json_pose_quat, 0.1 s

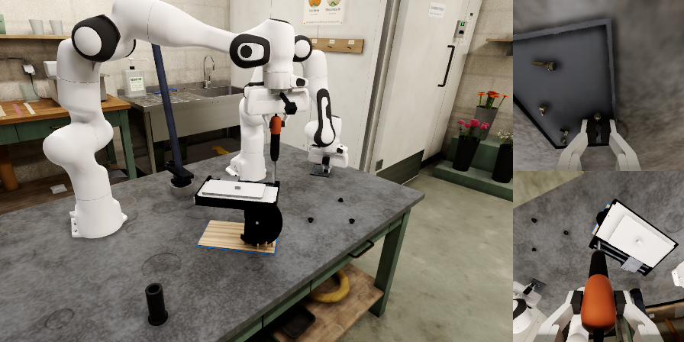R 482 96 404, 0 1 -100, -34 -94 -1, 34. L 280 681 17, 2 -6 -100, 93 38 0, 5. Camera 1133 -550 649, -69 60 -41, 65 76 2
{"right": {"position": [0.482, 0.096, 0.404], "rotation": [0.004, -0.985, 0.172, -0.001], "gripper": 0.034}, "left": {"position": [0.280, 0.681, 0.017], "rotation": [0.026, 0.557, 0.830, -0.018], "gripper": 0.005}}

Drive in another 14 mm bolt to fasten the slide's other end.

{"right": {"position": [0.482, 0.096, 0.405], "rotation": [0.003, -0.985, 0.172, -0.001], "gripper": 0.024}, "left": {"gripper": 0.000}}
